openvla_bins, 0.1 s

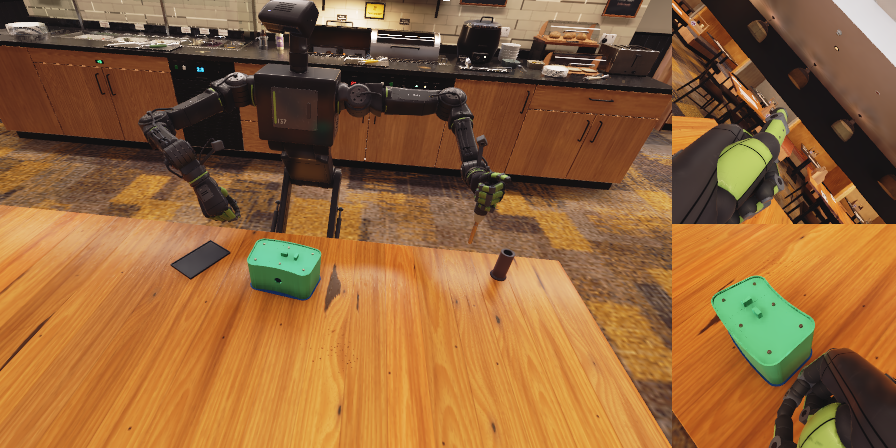R -285 -32 1029, 42 39 82, 31 79 -53, 0, tips 18 40 106, 19 50 108, 7 43 69, -10 41 62, -21 39 57. L 345 -76 867, -73 31 -61, -68 -34 65, 0, tips 55 -100 78, 22 -38 74, 5 -35 72, -11 -33 71, -29 -46 78. Base. Camera 748, 5 -80 -59

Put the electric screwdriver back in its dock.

128 128 128 128 128 128 0 128 128 128 128 128 128 128 128 128 128 128 128 128 128 128 147 130 127 128 118 122 0 128 128 128 128 128 128 128 128 128 128 128 128 128 128 128 128 128 128
